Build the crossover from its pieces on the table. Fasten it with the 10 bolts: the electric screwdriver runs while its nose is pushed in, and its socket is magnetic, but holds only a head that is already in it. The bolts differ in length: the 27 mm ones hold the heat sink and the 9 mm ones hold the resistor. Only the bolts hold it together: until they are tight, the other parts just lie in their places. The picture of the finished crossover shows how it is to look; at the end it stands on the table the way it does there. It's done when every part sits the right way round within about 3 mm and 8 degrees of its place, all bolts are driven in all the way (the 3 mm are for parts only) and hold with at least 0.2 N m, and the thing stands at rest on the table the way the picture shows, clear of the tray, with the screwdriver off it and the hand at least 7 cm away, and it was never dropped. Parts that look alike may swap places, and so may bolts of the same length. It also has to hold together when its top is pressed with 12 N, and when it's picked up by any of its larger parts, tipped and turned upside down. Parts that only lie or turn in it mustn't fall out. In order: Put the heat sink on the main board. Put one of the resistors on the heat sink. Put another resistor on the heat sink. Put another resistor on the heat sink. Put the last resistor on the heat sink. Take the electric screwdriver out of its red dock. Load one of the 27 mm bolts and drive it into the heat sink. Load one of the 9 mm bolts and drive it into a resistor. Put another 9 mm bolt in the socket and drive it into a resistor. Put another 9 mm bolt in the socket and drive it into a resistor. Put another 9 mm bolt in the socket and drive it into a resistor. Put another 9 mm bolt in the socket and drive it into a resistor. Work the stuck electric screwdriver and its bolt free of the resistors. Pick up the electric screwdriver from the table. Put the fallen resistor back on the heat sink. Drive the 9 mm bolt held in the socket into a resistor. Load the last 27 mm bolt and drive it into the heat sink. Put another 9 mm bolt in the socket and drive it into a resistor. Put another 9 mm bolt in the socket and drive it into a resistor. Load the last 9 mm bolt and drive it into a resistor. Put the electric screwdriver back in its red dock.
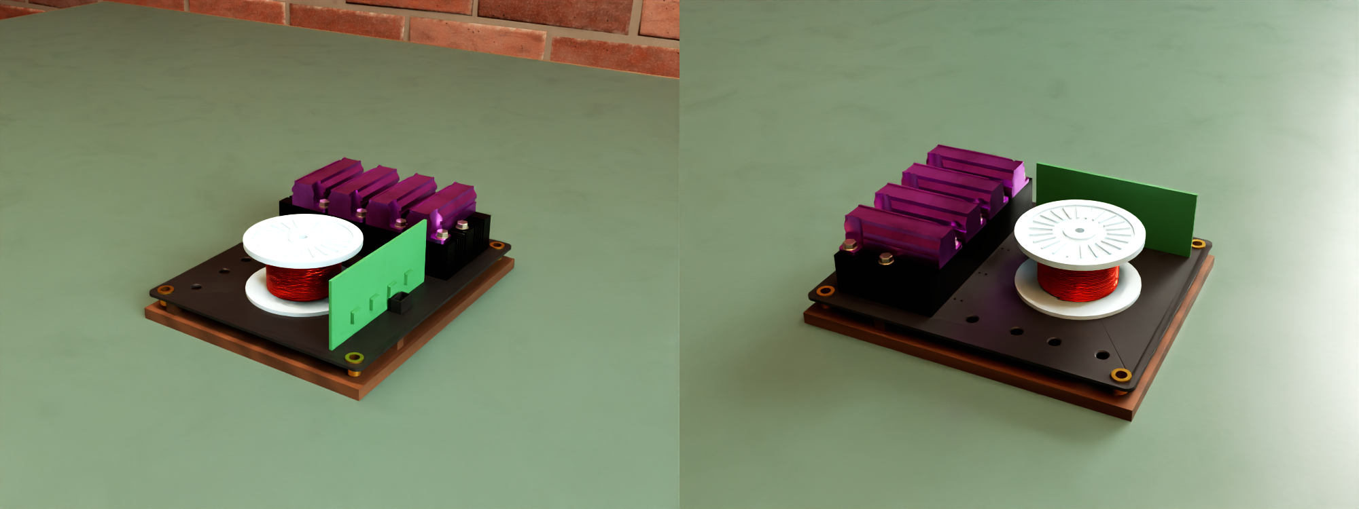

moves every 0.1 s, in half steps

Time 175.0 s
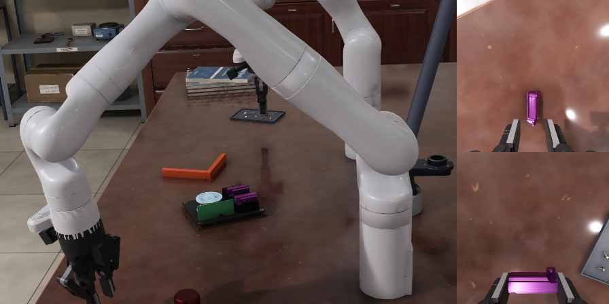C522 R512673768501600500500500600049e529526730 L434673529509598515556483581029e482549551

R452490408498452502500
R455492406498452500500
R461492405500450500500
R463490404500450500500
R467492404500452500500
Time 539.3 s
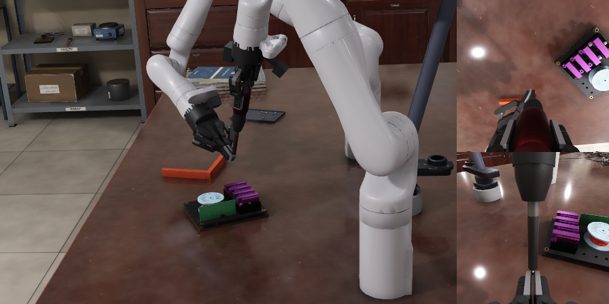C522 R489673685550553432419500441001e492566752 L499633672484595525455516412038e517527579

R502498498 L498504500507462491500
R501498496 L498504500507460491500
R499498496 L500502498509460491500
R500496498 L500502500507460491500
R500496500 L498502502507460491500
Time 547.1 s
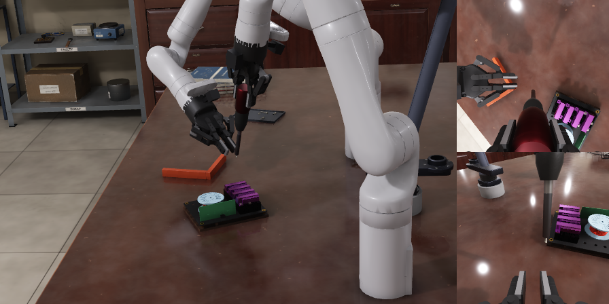C522 R488671694549557434418503442016e495563753 L500631667485596523561527425038e528522578

R512502591521508503495 L499500454486500490500
R517508601525510504500e540454508 L498508448484500488500
R522508604529510506500 L498512450482500487500
R524508604529510506505 L498514450482498487500
R524506604529510506514 L499512454484498488500
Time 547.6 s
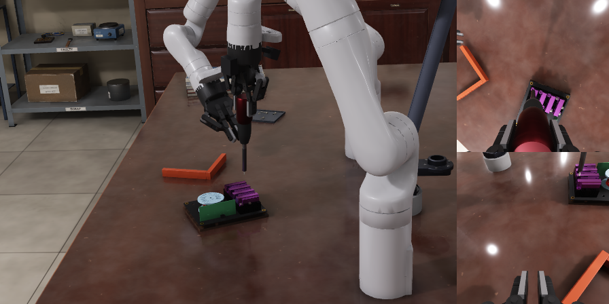C522 R493672718541571443414511451010e505552756 L500633655495599510563511423038e524523577

R522508604527512506500 L500510458486500490500
R522508602527512506488 L501506469489500492500
R524508606528512508500 L501502478491500495500
R522506606528512508500e538468498 L498500488
R522506606526514508500
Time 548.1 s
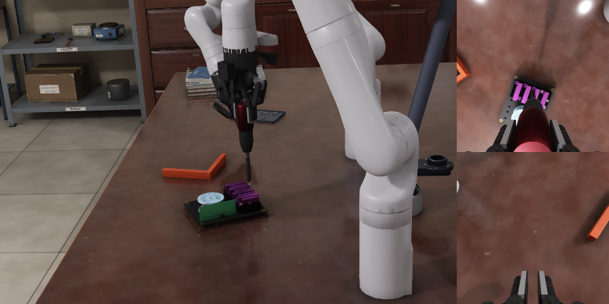C522 R499675745530586458408515464010e516543758 L500635648501600502563501423038e522524577

R520506604526514508500
R522506604526514510500
R522506602526514510500
R522506604526514510500e529484504
R520504604524516511500
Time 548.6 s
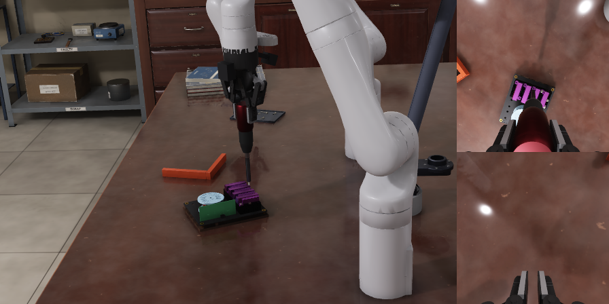C522 R505677775517596477403513482011e525538760 L500635648501600502563501423038e522524577

R520504606524516513500
R523506608524516513500
R520506606524516513500e524494514
R517504599520514513500
R515504585518512511500
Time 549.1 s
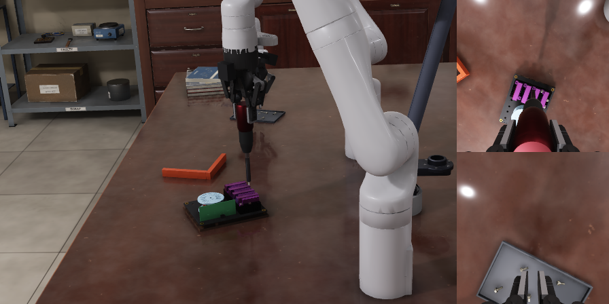C522 R510678802504600494400504497011e532536765 L500635648501600502563501423038e522524577

R512506563513510508500
R508506539509506507500
R505504521
hold
R498500502502500500500
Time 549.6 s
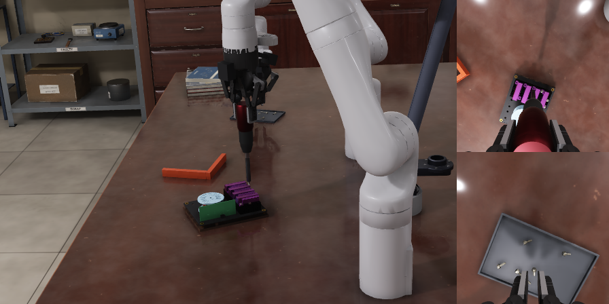C522 R512679810500600499400500501011e535537769 L500635648501600502563501423038e522524577

R500500500
hold
hold
hold
hold
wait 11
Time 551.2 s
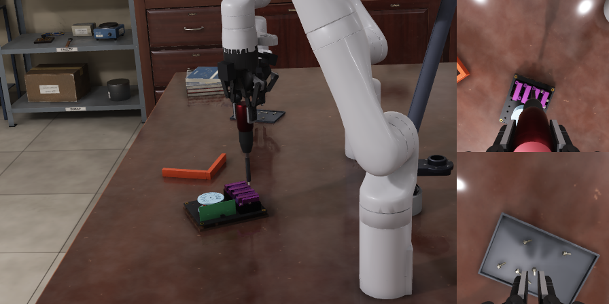C522 R512679810500600500400500501011e535537768 L500635648501600502563501423038e522524577

hold
hold
hold
hold
hold
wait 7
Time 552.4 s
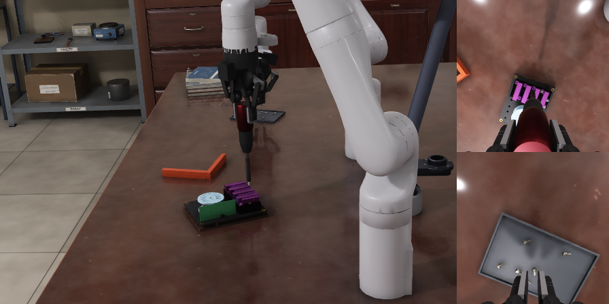C522 R512679810500600500400500501011e535537768 L500635648501600502563501423038e522524577

hold
hold
hold
hold
hold
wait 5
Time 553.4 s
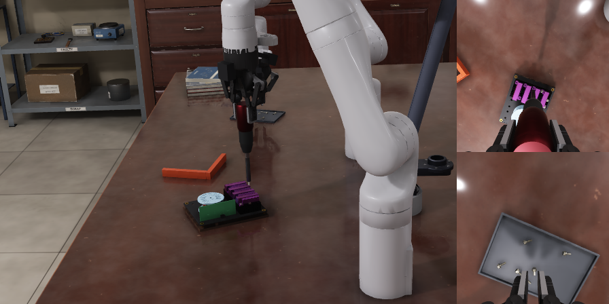C522 R512679810500600500400500501011e535537768 L500635648501600502563501423038e522524577

hold
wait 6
R500506500 L500502500
R500520498500498500500 L500512500
R499532496 L502520500500500498500
R500534498500498500500 L502520500
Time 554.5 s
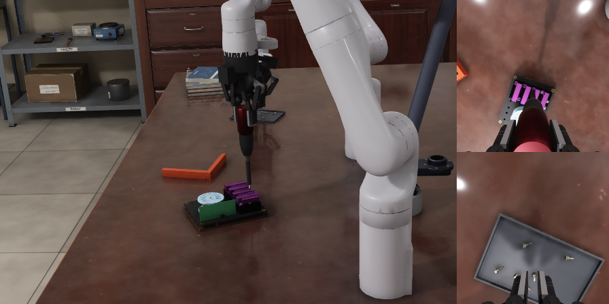C522 R512683809500600500400500500011e534538770 L500637648501600502563500423038e521525578

R500528502 L500512500
R500522500 L500508500
R500514500 L500504498
L499504496
R500502500e495502497 L499502494
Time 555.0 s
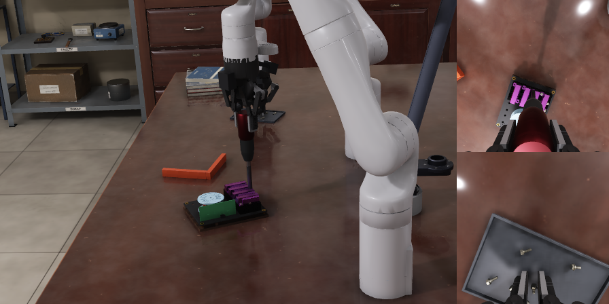C522 R512687809500600500400500500011e532541773 L500640647502600502563500423038e520525579

L503502495
L506502499
L505502503
L500502502
L496502499
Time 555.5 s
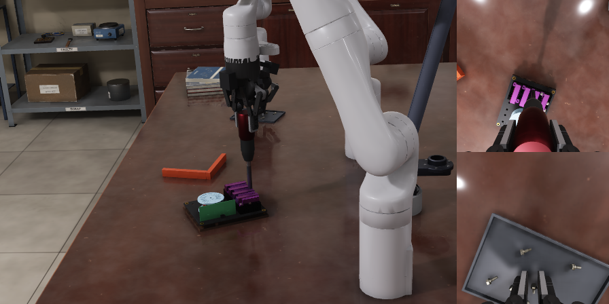C522 R512687809500600500400500500011e532541772 L500640647501600502563501423038e521525579

L497504494
L503504495
hold
L502508498
L498510498
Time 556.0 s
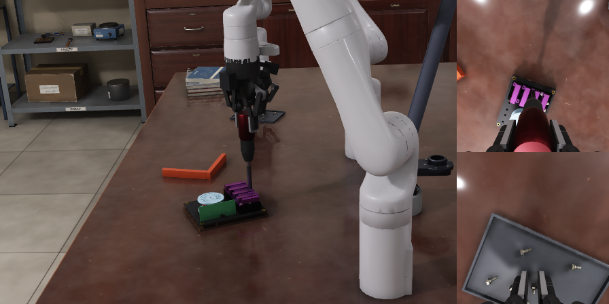C522 R512687809500600500400500500011e532541772 L500640647501600503563502423038e521525578

L502508498
L504506499
L505500503
L501502504
L498502498
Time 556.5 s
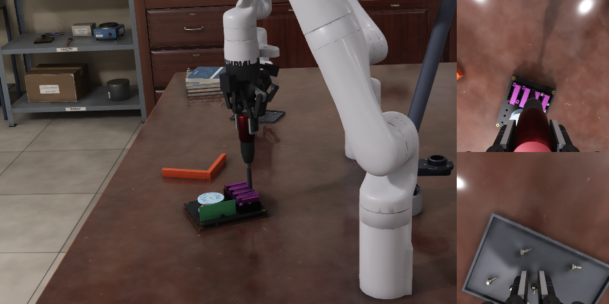C522 R512687809500600500400500500011e532541772 L500641647501600502564501423038e521525579

L499502494
L505502495
hold
L502502500
L498502500
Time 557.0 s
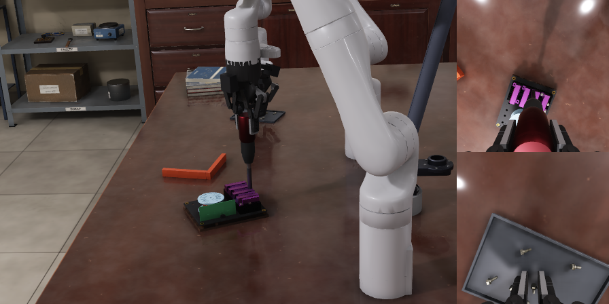C522 R512687809500600500400500500011e532541772 L500641647500600503563502423038e521525578

hold
hold
hold
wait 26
L502508498
L503514495
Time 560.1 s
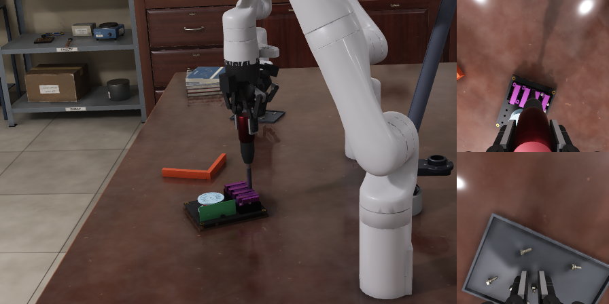C522 R512687809500600500400500500011e532541772 L500641647501600503563501423038e521525579

L503516495
hold
hold
L503508495
hold
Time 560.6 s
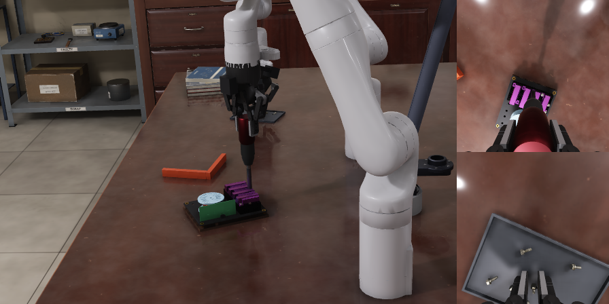C522 R512687809500600500400500500011e532541772 L500642647500600503563502423038e521525578

L504508497
hold
L502508500
L502508498
hold
